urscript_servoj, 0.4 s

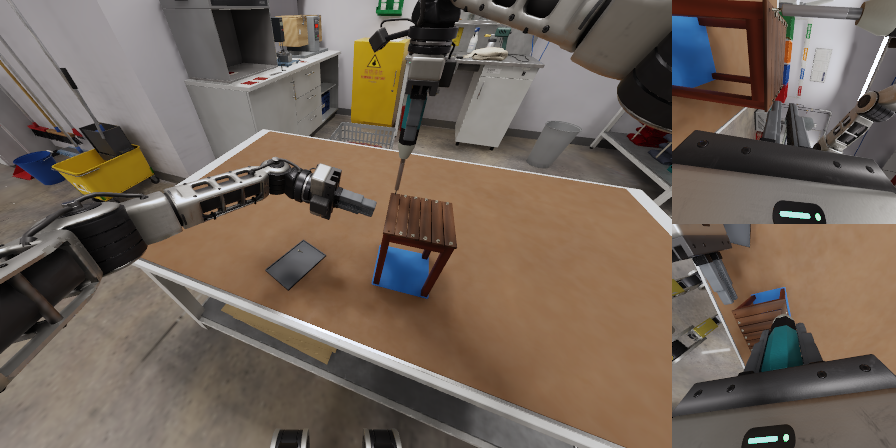R joints 110 17 -96 52 -75 102 -39, 565 -146 358, 0 0 -100, 96 -27 0, 34. L joints 70 21 -82 66 -24 62 -12, 476 -68 233, -29 -94 -17, -20 -12 97, 9. Torso joints 413. Base. Head 0 44. Camera 122 0 530, 72 0 -70, 0 -100 0
servoj([1.9150, 0.3014, -1.6692, 0.9029, -1.3163, 1.7779, -0.6816]) # right
rq_move(176) # right
servoj([1.2229, 0.3740, -1.4360, 1.1465, -0.4253, 1.0856, -0.2102]) # left
rq_move(233) # left
set_torso([0.413])
set_base([0.000, 0.000, 0.0000])
set_head([-0.0011, 0.7696])

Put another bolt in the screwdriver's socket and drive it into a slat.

servoj([1.9182, 0.3010, -1.6680, 0.9018, -1.3153, 1.7810, -0.6816]) # right
rq_move(252) # right
servoj([1.3145, 0.3838, -1.5946, 1.1596, -0.2732, 1.0453, 0.3795]) # left
rq_move(232) # left
set_base([0.000, 0.000, 0.0001])
